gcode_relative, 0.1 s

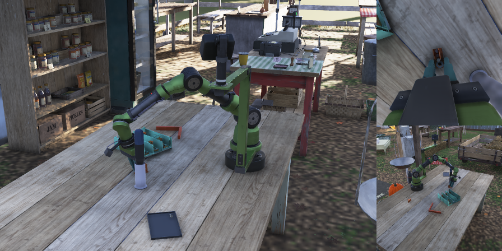R 381 247 24, -16 -28 -95, -87 50 0, 24. Camera -346 1702 771, 32 -89 -33, -94 -34 1

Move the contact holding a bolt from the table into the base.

G91 G1 X-0.5 Y-1.0 Z0.0 A0.5 B-0.2 C-0.5 S24.2
